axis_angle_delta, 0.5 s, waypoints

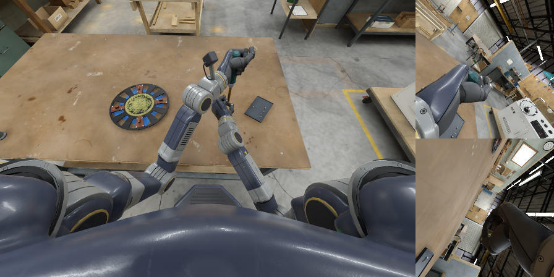R 518 -92 865, 81 -54 -21, 55 83 0, 0, tips 17 41 106, 19 53 108, 6 45 62, -10 43 56, -22 42 51. L 518 -154 1066, 18 -98 -1, -98 -18 -7, 0, tips 35 -65 102, 20 -41 66, 5 -39 66, -9 -34 62, -23 -32 59. Base. Head 0 64. Camera 95 0 1349, 44 0 -90, 0 -100 0

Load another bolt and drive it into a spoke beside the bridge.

right position: -0.7 -0.1 -0.6; rotation: 0.01 -0.03 -1.00 12.3; thumb: 0.2 1.4 -0.8; index: 0.3 -1.4 -1.1; middle: 0.0 0.0 0.0; ring: 0.0 0.0 0.0; little: 0.0 0.0 0.0
left position: 0.0 0.0 0.0; rotation: 0.98 0.19 0.08 0.4; thumb: -0.1 -0.1 -0.1; index: 0.1 -0.6 -1.0; middle: 0.0 -0.6 -1.0; ring: -0.1 -1.1 -0.7; little: 0.0 -1.0 -1.0
base: 0.0 0.0 0.0
head: -0.1 -0.1
